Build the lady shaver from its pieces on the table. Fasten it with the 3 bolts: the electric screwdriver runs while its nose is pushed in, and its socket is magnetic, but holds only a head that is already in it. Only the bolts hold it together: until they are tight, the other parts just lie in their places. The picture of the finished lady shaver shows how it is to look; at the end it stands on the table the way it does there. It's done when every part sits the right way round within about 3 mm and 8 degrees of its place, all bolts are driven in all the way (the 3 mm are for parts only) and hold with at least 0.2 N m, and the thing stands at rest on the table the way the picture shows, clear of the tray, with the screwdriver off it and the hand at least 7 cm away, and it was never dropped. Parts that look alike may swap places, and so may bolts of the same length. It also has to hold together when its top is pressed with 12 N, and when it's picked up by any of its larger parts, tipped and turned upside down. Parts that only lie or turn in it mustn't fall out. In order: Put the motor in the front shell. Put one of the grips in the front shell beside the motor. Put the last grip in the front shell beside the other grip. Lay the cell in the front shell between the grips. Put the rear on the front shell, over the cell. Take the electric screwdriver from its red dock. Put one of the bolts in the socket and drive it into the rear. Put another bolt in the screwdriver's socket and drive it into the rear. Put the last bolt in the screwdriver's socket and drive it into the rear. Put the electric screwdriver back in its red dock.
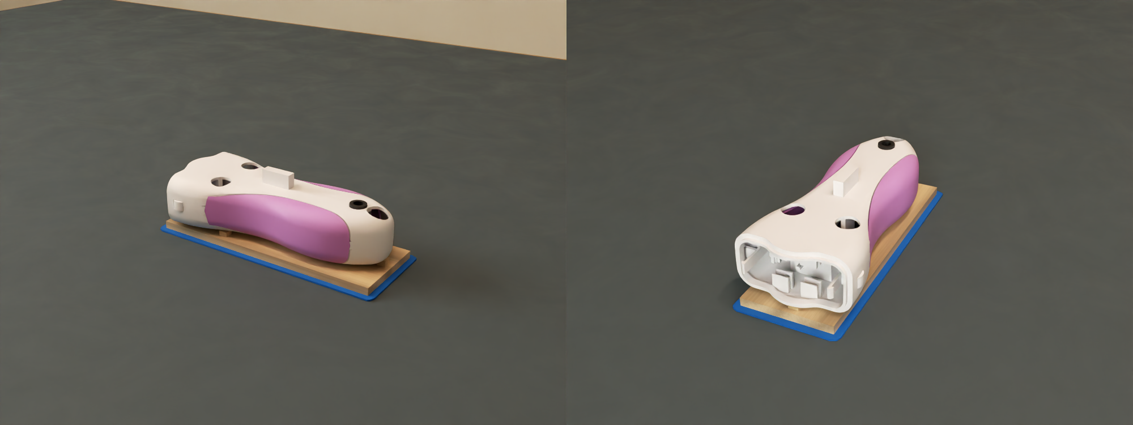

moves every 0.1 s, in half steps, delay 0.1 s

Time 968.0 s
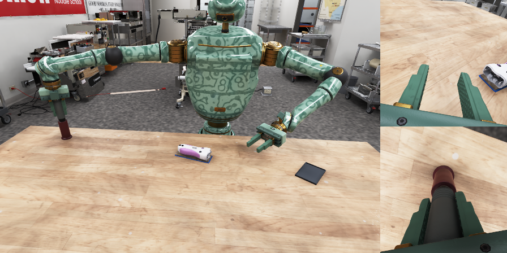C526 R349609497500600500590500544032e405549542 L560617442421524444442500582040e656562500

hold
hold
L500498500
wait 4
R498502500500500502518
hold
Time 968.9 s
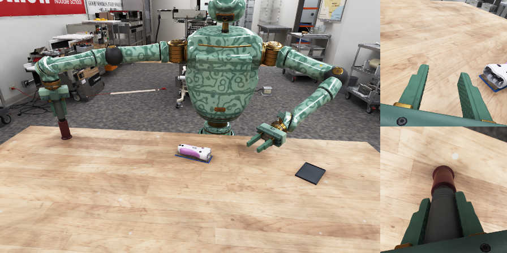C526 R349609497500600500590500544033e405549542 L560617442421524444442500582040e656562500

hold
hold
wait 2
R500494502
R500476502
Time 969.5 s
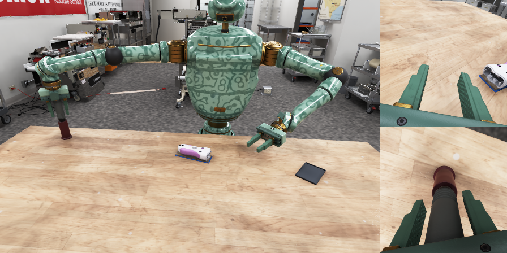C526 R349610497499600500590501544050e405549542 L560617442421524444442500582040e656562500

R498456502
R498436502
R500426502
R500420500
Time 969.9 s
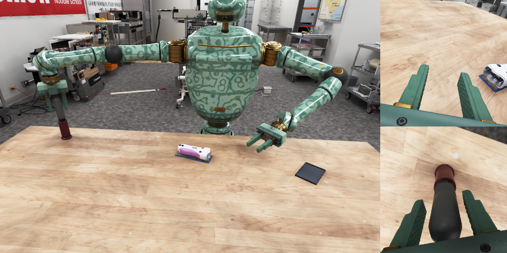C526 R348601497499600500590501544050e405547543 L560617442421524444442500582040e656562500

R500426500
R502442500500500500500
R502462500
hold
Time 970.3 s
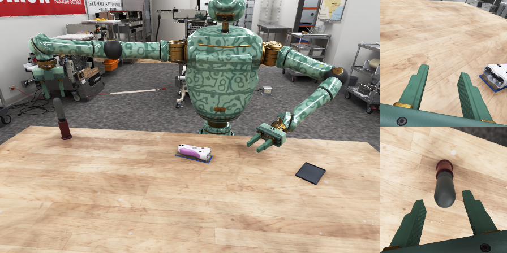C526 R348586497499600499590501544050e405542541 L560617442421524444442500582040e656562500

hold
R500500502
hold
hold
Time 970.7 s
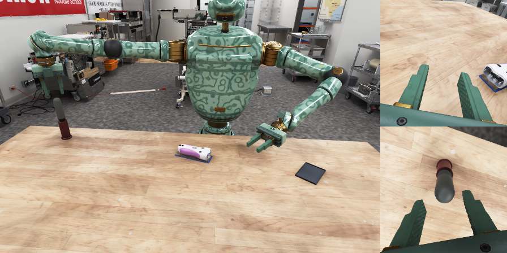C526 R348584497499600500590501544050e406541540 L559617442421524444442500582040e656562500

hold
hold
hold
hold
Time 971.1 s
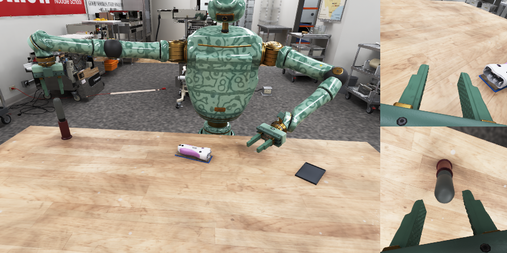C526 R348584497499600500590501544050e406541540 L560617442421524444442500582040e656562500

hold
hold
hold
hold
